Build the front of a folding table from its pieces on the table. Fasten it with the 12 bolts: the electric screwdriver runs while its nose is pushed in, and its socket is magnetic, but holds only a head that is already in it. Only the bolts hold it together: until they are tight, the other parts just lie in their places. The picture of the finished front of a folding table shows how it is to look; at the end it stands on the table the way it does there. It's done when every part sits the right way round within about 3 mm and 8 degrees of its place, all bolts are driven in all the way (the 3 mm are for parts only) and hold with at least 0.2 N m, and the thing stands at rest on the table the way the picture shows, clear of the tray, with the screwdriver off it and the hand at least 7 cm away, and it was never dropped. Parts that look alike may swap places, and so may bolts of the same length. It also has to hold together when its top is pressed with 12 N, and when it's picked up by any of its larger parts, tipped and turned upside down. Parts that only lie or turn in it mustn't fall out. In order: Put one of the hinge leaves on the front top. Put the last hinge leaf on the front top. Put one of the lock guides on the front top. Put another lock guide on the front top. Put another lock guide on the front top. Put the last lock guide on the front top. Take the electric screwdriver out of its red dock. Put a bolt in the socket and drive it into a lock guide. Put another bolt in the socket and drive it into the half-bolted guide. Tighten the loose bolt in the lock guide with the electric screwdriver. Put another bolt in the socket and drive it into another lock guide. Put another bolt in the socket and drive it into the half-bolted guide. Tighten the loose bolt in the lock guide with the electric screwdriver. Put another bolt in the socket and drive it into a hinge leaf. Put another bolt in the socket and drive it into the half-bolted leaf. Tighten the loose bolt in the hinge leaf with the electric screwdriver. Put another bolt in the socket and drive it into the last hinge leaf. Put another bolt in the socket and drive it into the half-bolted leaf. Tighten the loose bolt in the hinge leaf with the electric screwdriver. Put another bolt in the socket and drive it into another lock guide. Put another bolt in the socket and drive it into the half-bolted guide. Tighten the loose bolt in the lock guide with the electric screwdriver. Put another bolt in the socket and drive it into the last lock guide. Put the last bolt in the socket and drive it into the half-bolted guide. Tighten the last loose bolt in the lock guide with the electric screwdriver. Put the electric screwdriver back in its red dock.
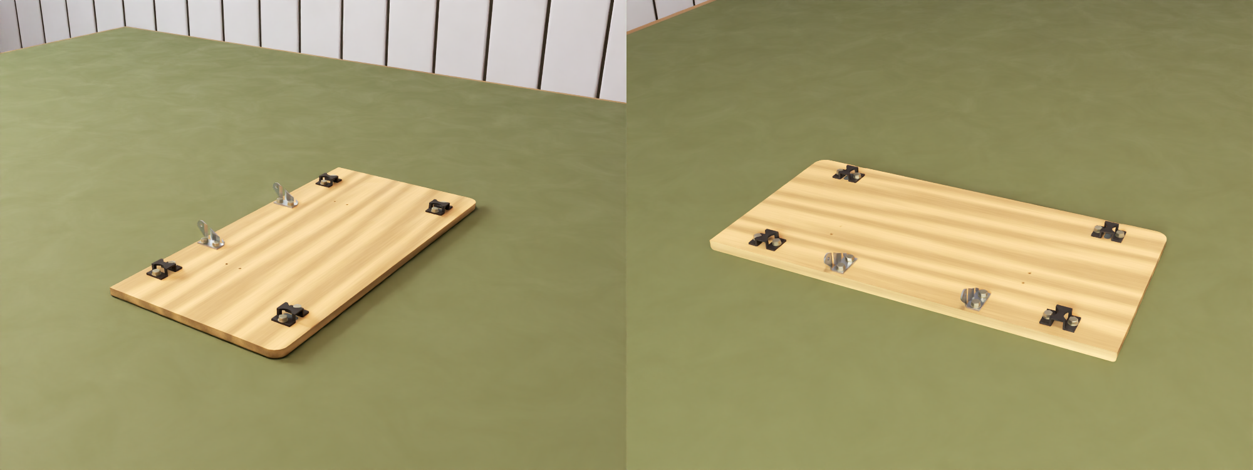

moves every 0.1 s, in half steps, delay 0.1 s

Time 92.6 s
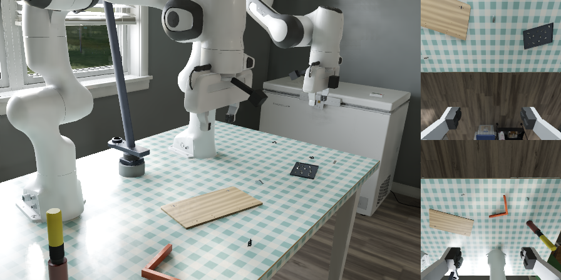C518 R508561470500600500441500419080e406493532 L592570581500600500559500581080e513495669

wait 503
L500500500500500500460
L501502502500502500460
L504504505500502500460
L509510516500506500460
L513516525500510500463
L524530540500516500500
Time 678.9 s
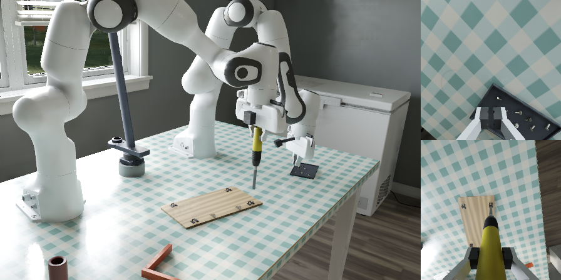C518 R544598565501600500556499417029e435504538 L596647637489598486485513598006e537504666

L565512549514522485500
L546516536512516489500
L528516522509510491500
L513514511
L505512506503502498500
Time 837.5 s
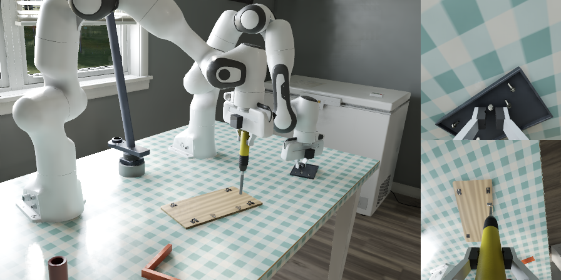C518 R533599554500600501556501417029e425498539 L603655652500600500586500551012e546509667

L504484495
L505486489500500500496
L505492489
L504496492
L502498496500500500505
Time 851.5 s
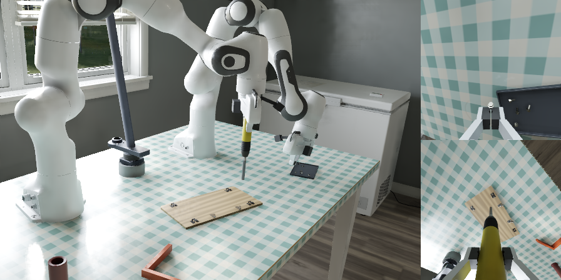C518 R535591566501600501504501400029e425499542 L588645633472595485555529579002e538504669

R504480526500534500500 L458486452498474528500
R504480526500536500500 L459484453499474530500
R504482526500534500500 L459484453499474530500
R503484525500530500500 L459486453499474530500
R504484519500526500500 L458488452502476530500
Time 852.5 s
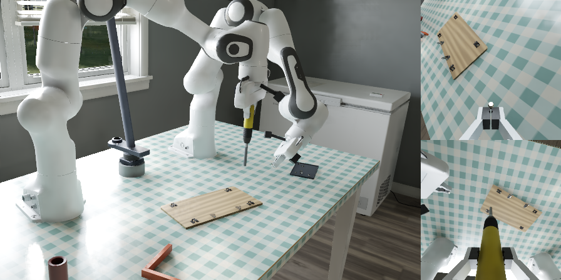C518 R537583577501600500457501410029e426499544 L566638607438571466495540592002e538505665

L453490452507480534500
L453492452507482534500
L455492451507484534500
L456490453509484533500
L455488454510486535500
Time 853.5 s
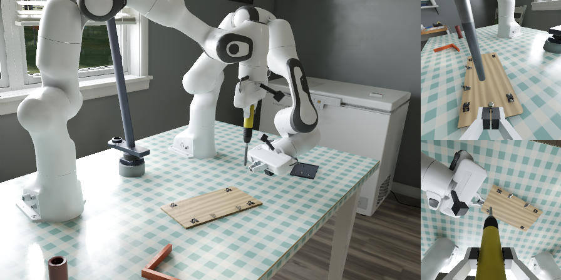C518 R537583578501600500456501410029e426499544 L543633584418535455455508589002e546513657

L478502484504496516500
L485504489
L494502495
hold
L500500500
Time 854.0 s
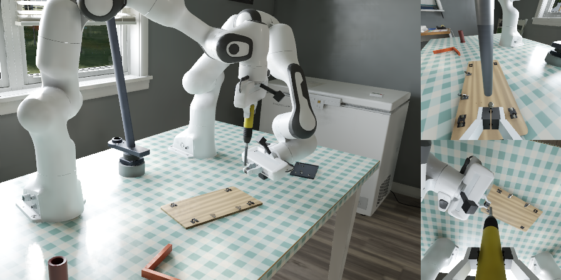C518 R537583578501600500456501410029e426499544 L538633580416527453452500588002e548516655

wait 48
R501502502500494500500
R505506506500482500500
R507512510500474500500
R506508508500478500500
R502504503500488500500
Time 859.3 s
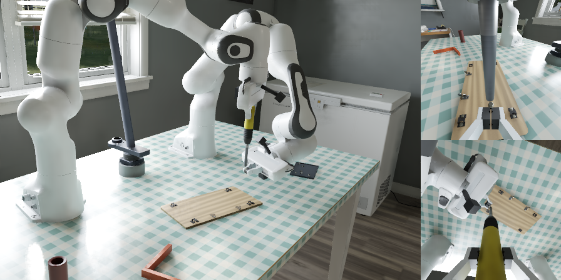C518 R538585579501600500467501406029e427500544 L538633580416527453452500588002e548516655

hold
hold
hold
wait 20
R497498500500500497500
hold
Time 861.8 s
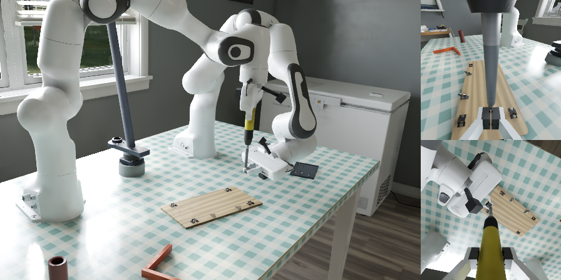C518 R538585579501600500472501404029e428500544 L538633580416527453452500588002e548516655

hold
hold
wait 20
R500502500
R500504500
R500504500
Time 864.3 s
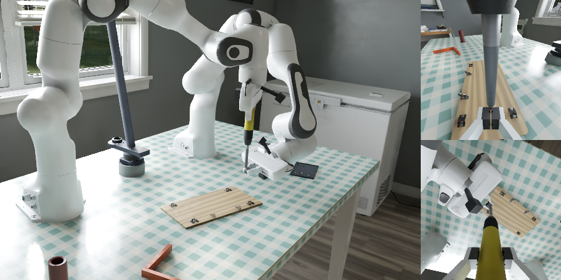C518 R538586579502600501472501404029e427500544 L538633580416527453452500588002e548516655

R503502500500502500500
R501502502500506500500
R500502500500512500500
R500502500500514500500
R500500500500514500500
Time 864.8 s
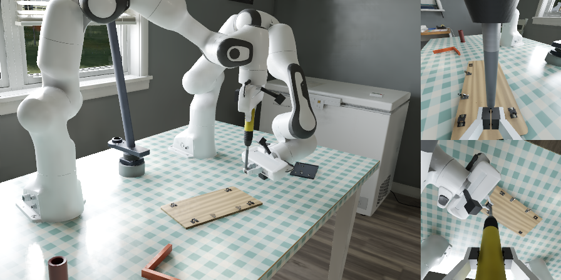C518 R538586579502600500466501406029e428500544 L538633580416527453452500588002e548516654

R500500500500514500500
R498500501500514500500
R500500500502514499500
R500498500500512500500
R500496500500512500500
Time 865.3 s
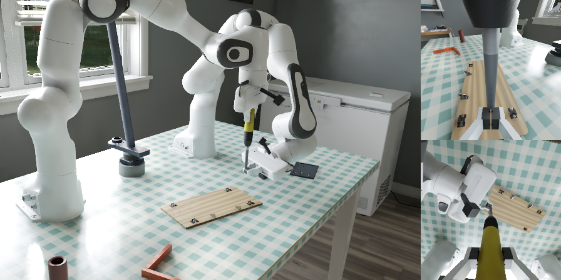C518 R538587579502600500454501411029e428500544 L538633580416527453452500588002e548516654

R500498500500514500500
R500498500500514500500
R500498500500512500500
R500498500500504500500
R502498499500494500500
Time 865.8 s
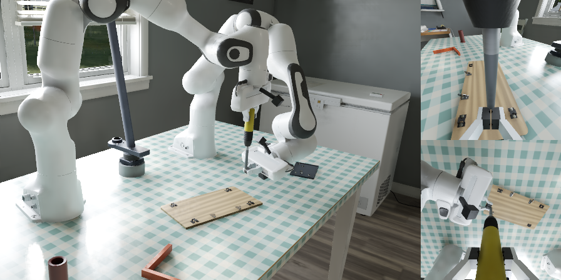C518 R538587579502600500444501417029e428500545 L538633580416527453452500588002e548516654

R502498499500490500500
R500498500500492500500
hold
hold
hold
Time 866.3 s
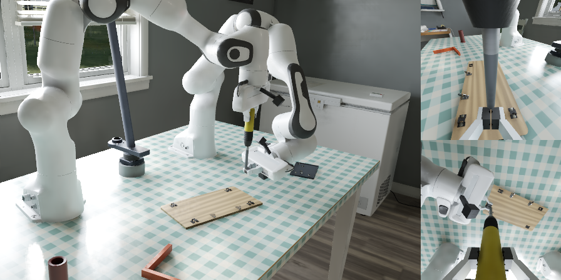C518 R538587579502600500449501414029e428500545 L538633580416527453452500588002e548516655

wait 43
L500500500500500500515
L500500500500500500510
R500496500
hold
hold
R499498498 L503502500
R495496496 L506502501
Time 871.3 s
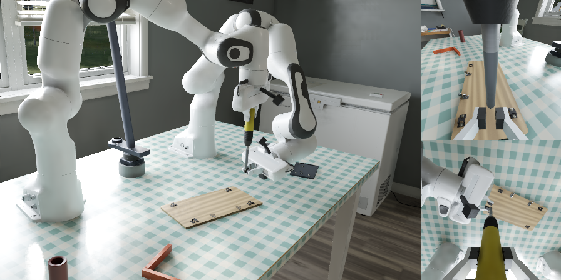C518 R538586579502600500449501414029e428500545 L538633580416527453452500588012e548516655

R489494495500496500500 L512502506502498499500
R485492493500494500500 L517504510502498496500
R485494489500486500500 L511518512506498488500
R484498482500476500500 L497536510510496480497
R485504476500470500500 L476546505516494474500
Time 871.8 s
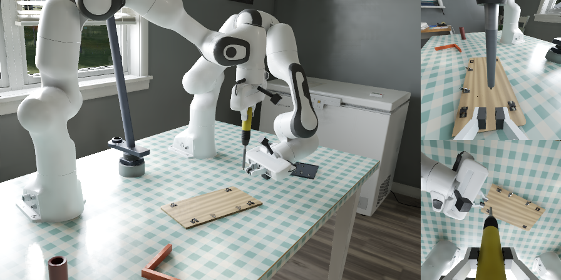C518 R535585578502600500452501412029e424499544 L541634581417529453451500587012e548516655

R487508472500468500500 L463548500518494470505
R489514471498466501500 L458544496518494470500
R491516470498464501500 L463542497517494473500
R493518470500464500500 L476536498514494478500
R496520471500464500500 L484530499510496483500
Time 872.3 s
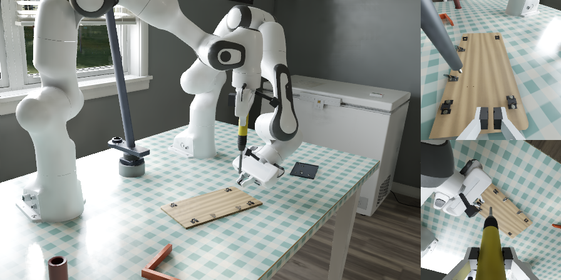C518 R532588571501600500480501402029e422497543 L534646582429553455446500584007e541513650

R499520474500464500500 L493522500505498489500
R497520472498464501500 L497514500
R497520472498464501500
R499522474500464500500 L500502500
R499524474500466500500
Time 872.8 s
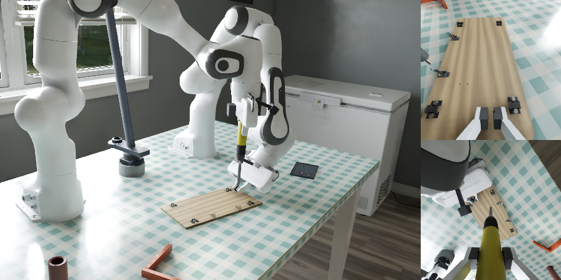C518 R531594563501600500518500402029e422497542 L531652581436563456444501583007e540514647

R499524474500466500500
R499522481499468498500
R498522484500472500500
R497520490500476500500
R500516493500482500500
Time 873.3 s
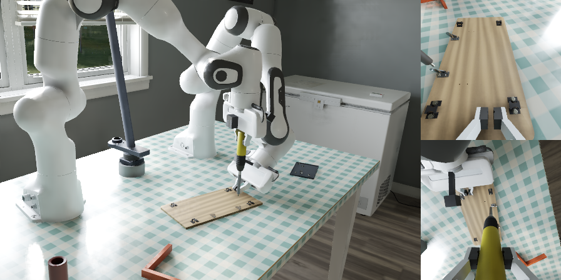C518 R531601557501600501547500412029e424498540 L531652581436563456444501583007e540514647

R502512499500488500500
R500508500
R500504500
hold
hold
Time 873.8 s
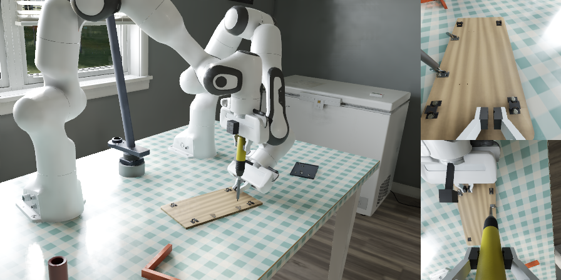C518 R531604556501600501555500417029e426499539 L531652581436563456444501583007e540514647

hold
hold
hold
hold
hold
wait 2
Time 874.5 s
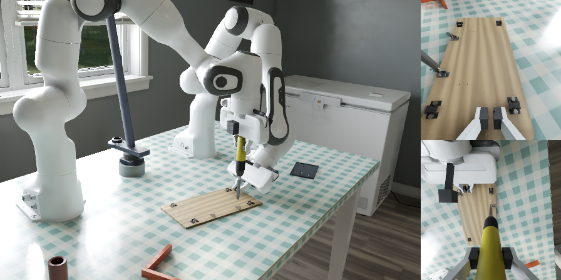C518 R531604556501600501555500417029e426499539 L531652581436563456444501583007e540514647

hold
hold
hold
hold
hold
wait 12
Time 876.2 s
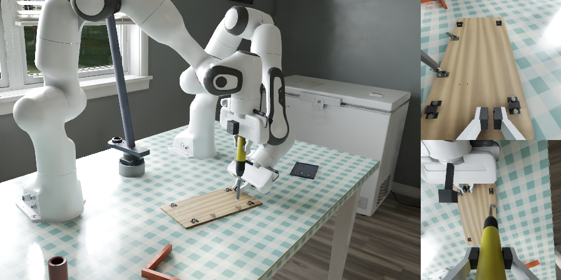C518 R531604556501600501555500417029e426499539 L531652581436563456444501583007e540514647

hold
hold
hold
hold
hold
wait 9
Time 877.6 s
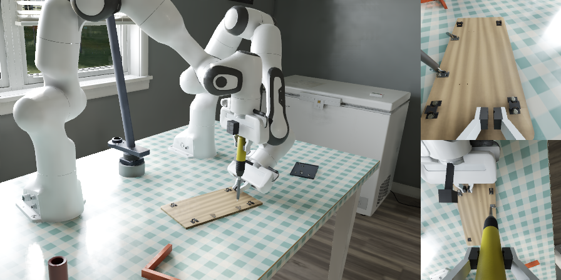C518 R531604556501600501555500417029e426499539 L531652581436563456444501583007e540514647

hold
hold
hold
hold
hold
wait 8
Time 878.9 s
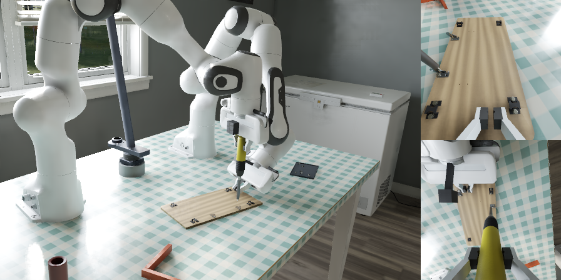C518 R531604556501600501555500417029e426499539 L531652581436563456444501583007e540514647

hold
hold
hold
hold
hold
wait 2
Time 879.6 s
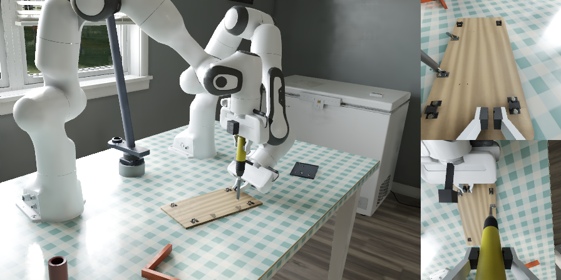C518 R531604556501600501555500417029e426499539 L531652581436563456444501583007e540514647

hold
hold
hold
hold
hold
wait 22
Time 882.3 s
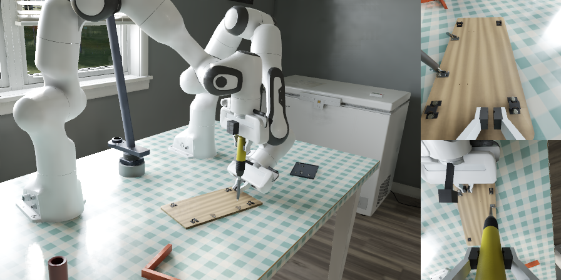C518 R531604556501600501555500417029e426499539 L531652581436563456444501583007e540514647

hold
hold
hold
hold
hold
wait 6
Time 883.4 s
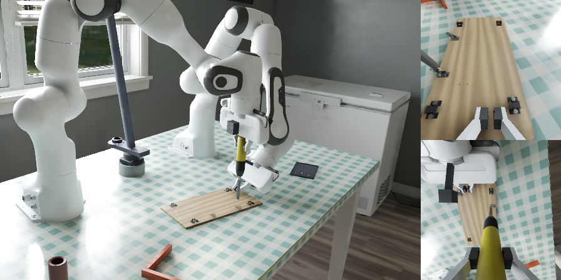C518 R531604556501600501555500417029e426499539 L531652581436563456444501583007e540514647

hold
hold
hold
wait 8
R500508500
R500522500
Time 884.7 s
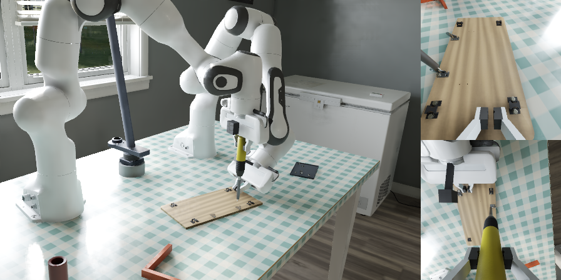C518 R531604556501600501555500417029e426499539 L531652581436563456444501583007e540514647

R500530500
R500518500
hold
hold
hold
hold
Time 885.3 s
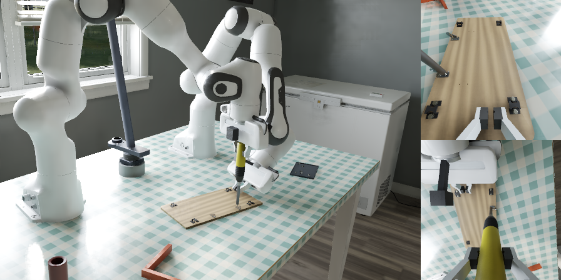C518 R531609556501600501555500417029e428500539 L531652581436563456444501583007e540514647

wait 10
R500498497500498500500
R501498494503498500500
hold
hold
hold
hold
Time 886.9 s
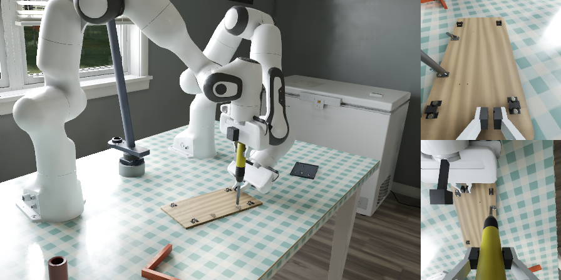C518 R531609555501600502556501417029e428500538 L531652581436563456444501583007e540514647

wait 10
R500502500
R500506500
R500508500
hold
hold
hold
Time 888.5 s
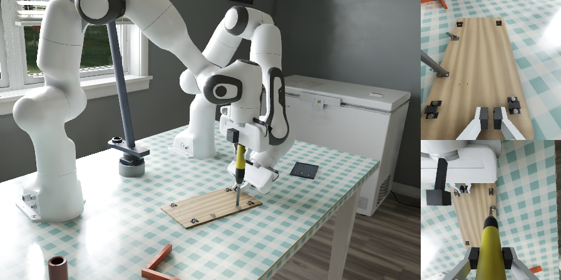C518 R531610555501600502556501417029e429501538 L531652581436563456444500583007e540514647

hold
hold
hold
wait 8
R500500500
R500504500
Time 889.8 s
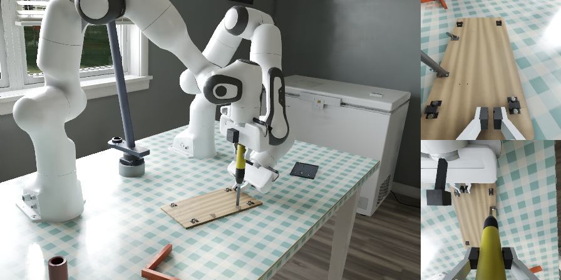C518 R531610555501600502556501417029e429500538 L531652581436563456444501583007e540514647

hold
hold
hold
hold
hold
